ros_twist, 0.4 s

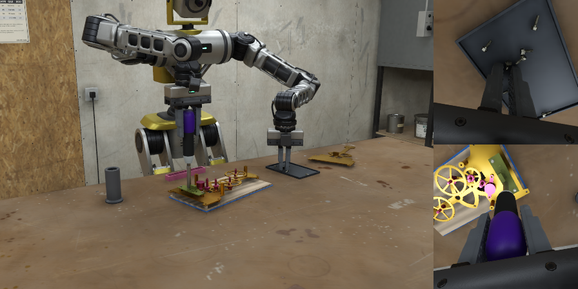R 532 -231 188, -1 0 -100, 0 -100 0, 34. L 456 137 15, 1 -1 -100, 54 84 0, 9. Base. Camera 1567 -703 450, -85 46 -25, 47 88 -1

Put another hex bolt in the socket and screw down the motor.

right_twist: {linear: {x: 0.001, y: 0.000, z: -0.001}, angular: {x: 0.00, y: 0.00, z: 0.00}}
right_gripper: {position: 0.000}
left_twist: {linear: {x: 0.000, y: 0.000, z: 0.001}, angular: {x: 0.02, y: 0.02, z: -0.01}}
left_gripper: {position: 0.006}
cmd_vel: {linear: {x: 0.000, y: 0.000}, angular: {z: 0.000}}
